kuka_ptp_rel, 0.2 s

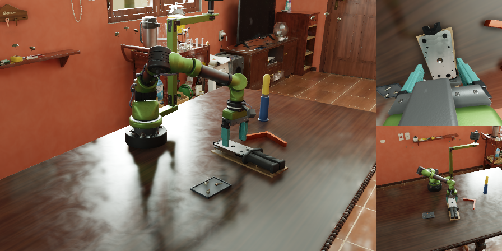R joints 44 56 80 117 -85 80 -126, 356 92 62, 0 -1 -100, 22 97 0, 85. Camera 1021 -1156 658, -54 76 -36, 82 58 1

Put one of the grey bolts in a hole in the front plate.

PTP_REL {A1 0.73, A2 -1.43, A3 -0.13, A4 0.51, A5 0.01, A6 -0.46, A7 6.84}
GRIP(78.5)
